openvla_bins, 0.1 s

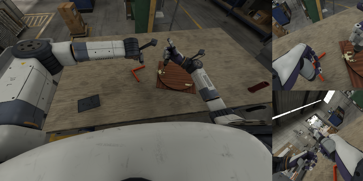R 151 -230 555, -98 9 -16, -15 -92 36, 0, tips 67 94 79, 22 38 69, 5 33 62, -11 31 61, -28 39 70. L 43 -189 604, 34 43 84, 14 86 -49, 0, tips 17 -37 106, 19 -56 108, 6 -43 74, -10 -40 66, -22 -39 60. Base. Camera 610, 0 -50 -87

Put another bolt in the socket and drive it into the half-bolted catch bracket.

128 128 128 128 128 128 0 128 128 128 128 128 128 128 128 128 128 128 128 128 128 128 128 128 128 128 128 128 0 128 128 128 128 128 128 128 128 128 128 128 128 128 128 128 128 128 128
